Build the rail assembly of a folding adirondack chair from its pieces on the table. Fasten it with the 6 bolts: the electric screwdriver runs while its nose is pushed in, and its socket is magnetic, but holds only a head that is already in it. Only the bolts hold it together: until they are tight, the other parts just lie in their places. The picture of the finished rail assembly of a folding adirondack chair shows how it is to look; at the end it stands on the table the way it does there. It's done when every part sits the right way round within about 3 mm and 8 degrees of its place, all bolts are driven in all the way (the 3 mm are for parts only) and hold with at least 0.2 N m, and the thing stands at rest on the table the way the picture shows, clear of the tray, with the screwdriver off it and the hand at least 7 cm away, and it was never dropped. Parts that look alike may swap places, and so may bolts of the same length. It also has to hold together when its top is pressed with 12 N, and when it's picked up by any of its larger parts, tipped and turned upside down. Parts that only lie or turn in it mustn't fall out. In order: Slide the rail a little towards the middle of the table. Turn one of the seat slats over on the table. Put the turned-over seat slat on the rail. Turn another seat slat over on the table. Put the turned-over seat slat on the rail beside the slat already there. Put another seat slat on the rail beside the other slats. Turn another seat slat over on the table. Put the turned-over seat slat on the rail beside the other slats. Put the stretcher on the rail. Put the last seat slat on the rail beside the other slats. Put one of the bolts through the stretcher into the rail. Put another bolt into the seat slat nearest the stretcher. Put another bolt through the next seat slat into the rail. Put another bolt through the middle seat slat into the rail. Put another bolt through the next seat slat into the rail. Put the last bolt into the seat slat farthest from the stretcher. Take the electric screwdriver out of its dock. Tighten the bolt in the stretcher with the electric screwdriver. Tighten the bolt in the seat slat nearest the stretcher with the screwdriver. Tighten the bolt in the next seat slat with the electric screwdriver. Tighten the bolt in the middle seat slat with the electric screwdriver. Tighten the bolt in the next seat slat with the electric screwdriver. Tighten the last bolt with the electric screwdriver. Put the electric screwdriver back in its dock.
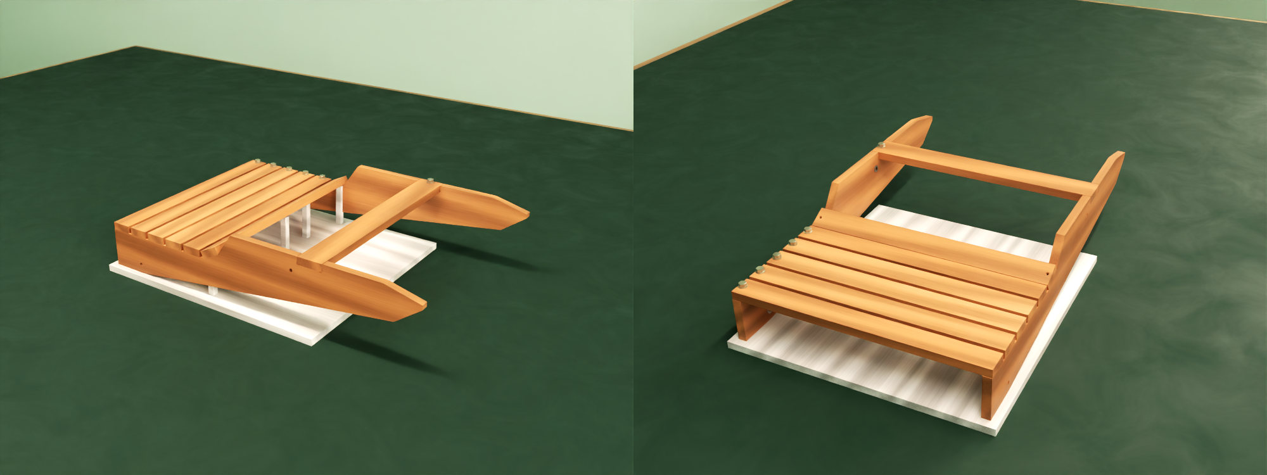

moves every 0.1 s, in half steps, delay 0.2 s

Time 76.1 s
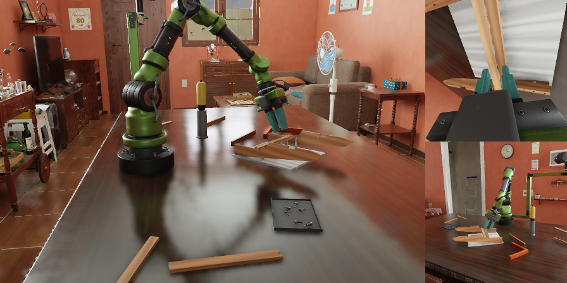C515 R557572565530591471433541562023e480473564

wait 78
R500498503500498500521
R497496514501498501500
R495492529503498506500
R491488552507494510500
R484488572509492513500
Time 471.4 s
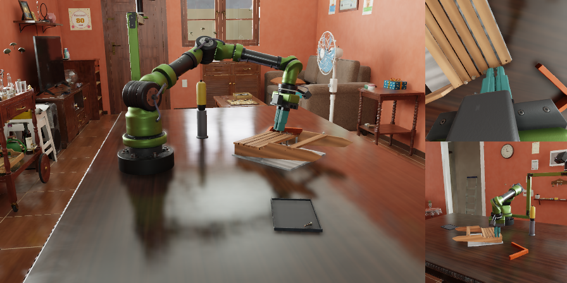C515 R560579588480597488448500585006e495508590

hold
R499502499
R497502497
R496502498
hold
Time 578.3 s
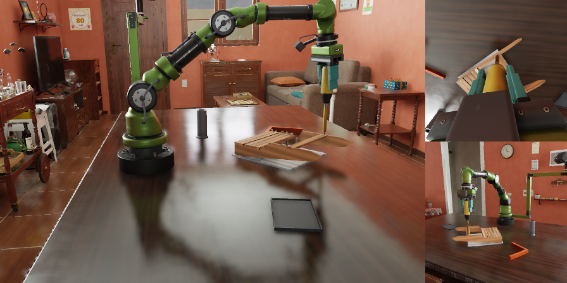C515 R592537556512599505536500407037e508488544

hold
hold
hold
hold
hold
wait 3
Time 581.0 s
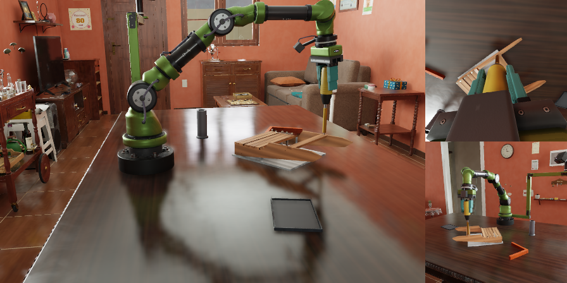C515 R592537555513599505536500407037e507487544

R504498499
R504498499
R504498502
R503498503
R501498504
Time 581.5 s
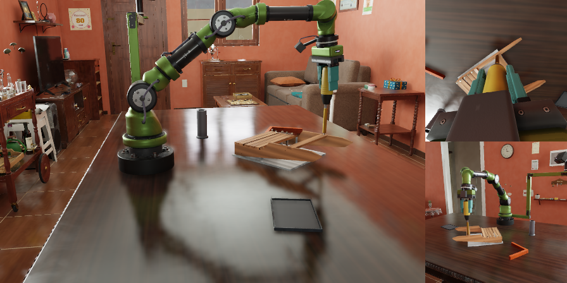C515 R592537555512599505536500407037e508488544

R499498501
R497498500
R497498500
R499498499
R500498497
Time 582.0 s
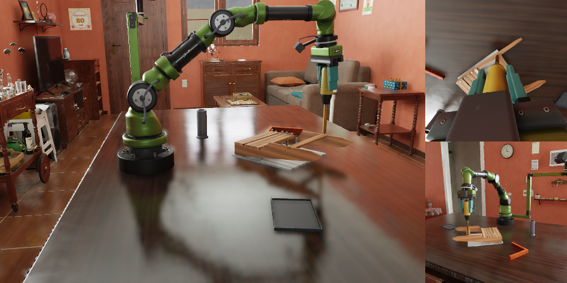C515 R592537556512599504536500407037e507487544

R502498496
R504498496
R506498497
R506498500
R504498502
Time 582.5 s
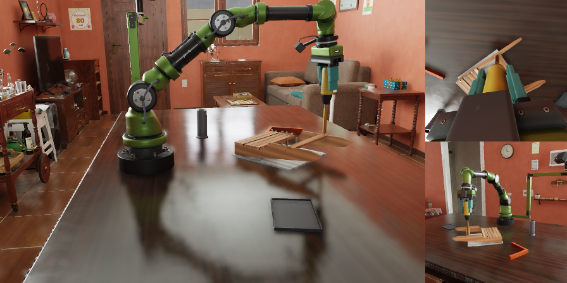C515 R592537555512599505536500407037e508488543

R500498503
R499498501
hold
R500498500
hold
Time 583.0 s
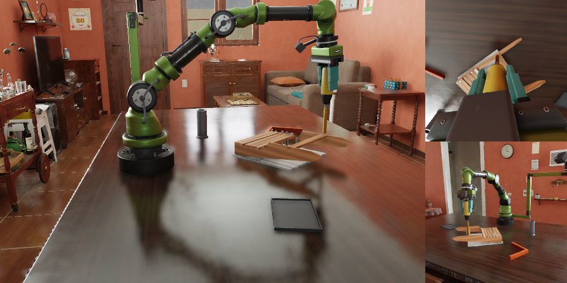C515 R592537556512599505536500407037e508488544

R500498500
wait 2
R500500500
R500502500
R501506499
R501508499
R501508499
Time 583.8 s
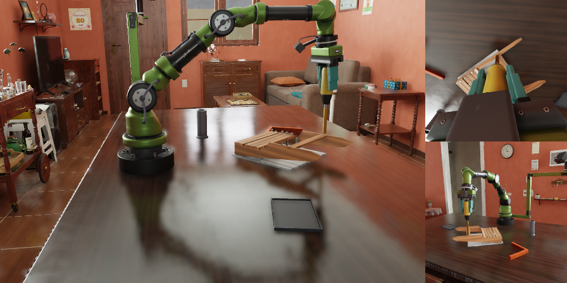C515 R592537556512599504536500407037e508487544

R501508499
hold
hold
R500508500
hold
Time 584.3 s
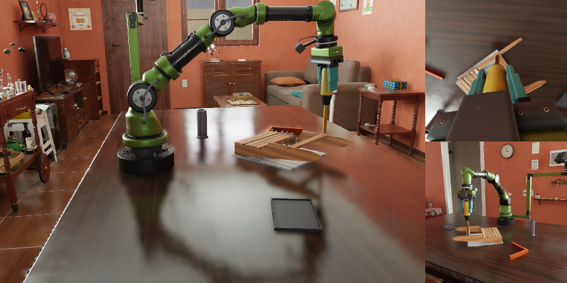C515 R592538555512599505536500407037e508487544

hold
R503508500
hold
R501508499
hold
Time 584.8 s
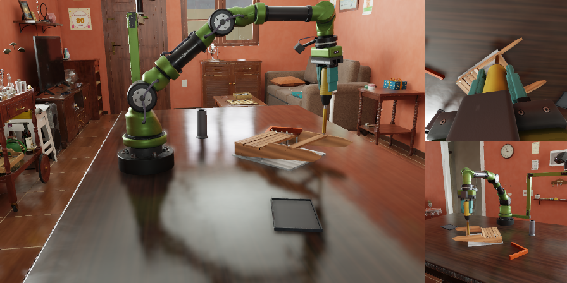C515 R592538556512599505536500407037e508487544

hold
hold
R501508499
hold
hold
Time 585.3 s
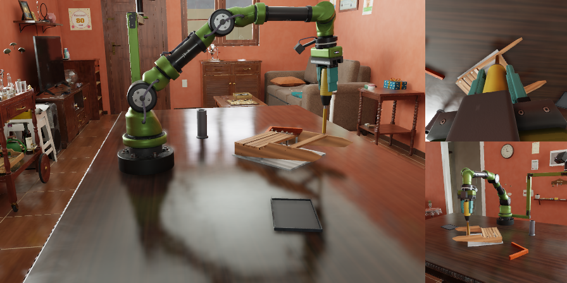C515 R592538556512599505536500407037e507487544

hold
hold
hold
hold
hold
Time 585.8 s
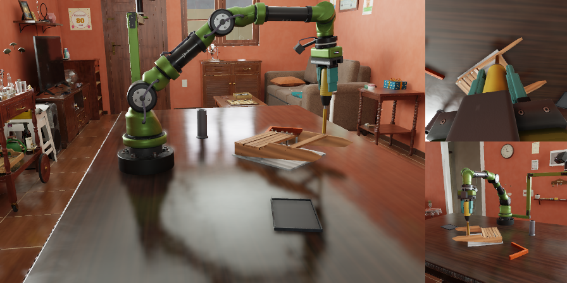C515 R592538556512599505536500407037e507487544

hold
hold
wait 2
R501508499
hold
R500508500
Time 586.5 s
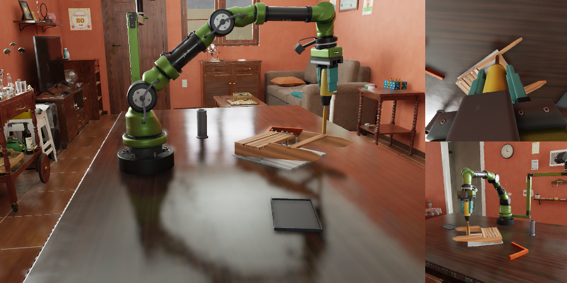C515 R592538556512599505536500407037e507487544

hold
hold
hold
R501508499
hold
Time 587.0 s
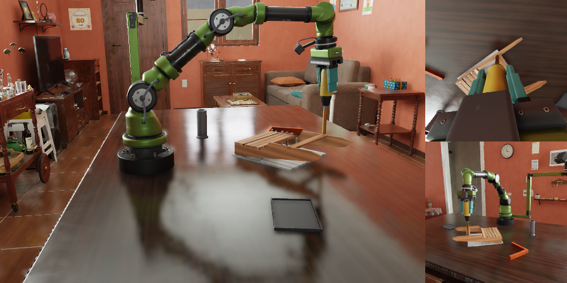C515 R592539556513599505536500407037e507487544

hold
R500508500
R500510500
hold
hold
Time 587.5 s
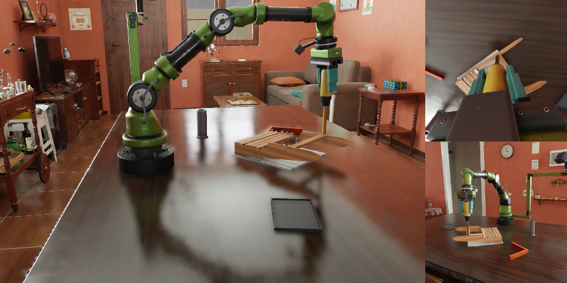C515 R592539556513599505536500407037e507487544

hold
hold
hold
hold
R500510500
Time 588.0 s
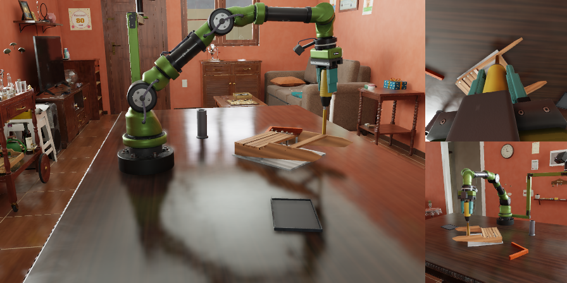C515 R592539556513599505536500407037e507487544

hold
R503508500
hold
hold
hold
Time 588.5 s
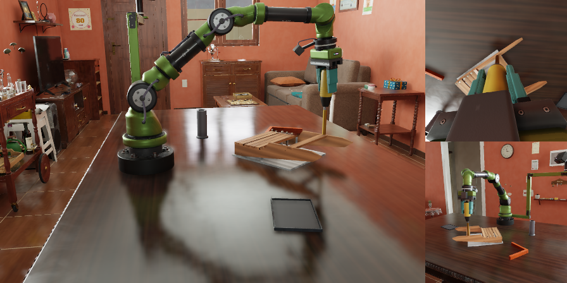C515 R592539556512599504536500407037e507487544

R501508501
hold
hold
hold
hold
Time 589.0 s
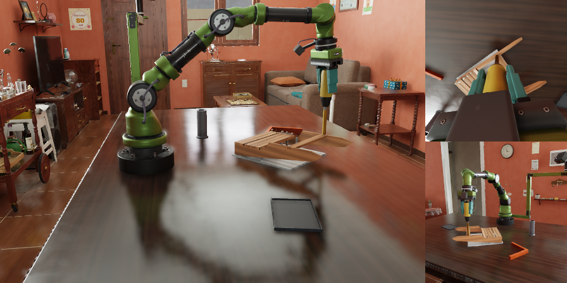C515 R592539555512599504536499407037e507487544

R503504500
R501500499
R501500499
R501498499
hold
R500498500
